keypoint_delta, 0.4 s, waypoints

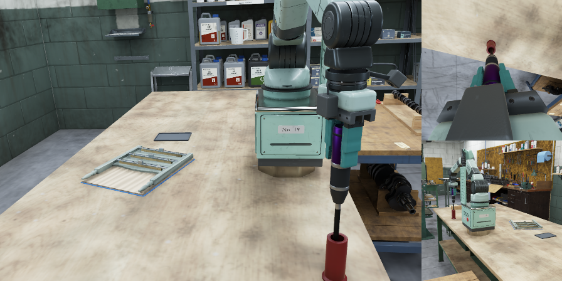R 219 261 630, 0 100 0, -31 0 95, 34. Camera 1284, -2 33 94, 100 5 0

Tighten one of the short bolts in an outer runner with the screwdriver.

R443457547492500532509500466
